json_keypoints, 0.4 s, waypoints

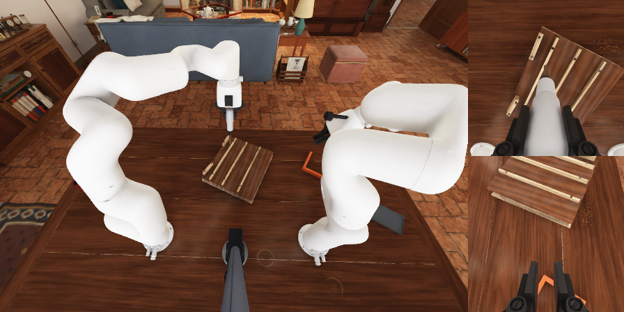R 415 -354 250, 0 64 -77, 100 0 0, 17. L 518 38 288, -1 0 -100, 1 -100 0, 34. Camera -87 2 799, 59 2 -81, 3 -100 0
{"right": {"points": [415.1, -431.0, 342.2, 396.8, -354.1, 250.2, 433.4, -354.0, 250.2]}, "left": {"points": [519.1, 37.9, 407.5, 518.5, 11.0, 287.5, 518.1, 64.8, 287.5]}}

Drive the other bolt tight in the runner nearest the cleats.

{"right": {"points": [415.2, -431.1, 342.1, 396.7, -354.0, 250.2, 433.3, -353.9, 250.2]}, "left": {"points": [552.4, 21.2, 411.3, 552.3, 11.2, 291.3, 552.3, 31.2, 291.3]}}
